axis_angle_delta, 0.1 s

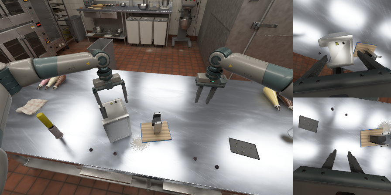R 680 -218 248, 0 0 -100, 1 100 -1, 47. L 590 265 236, -13 -12 -98, 55 -83 3, 126. Camera 139 12 752, 71 11 -69, 15 -99 0

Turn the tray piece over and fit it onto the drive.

right position: 0.0 0.0 0.0
left position: 0.0 -0.1 0.0; rotation: 0.64 0.76 -0.05 1.3
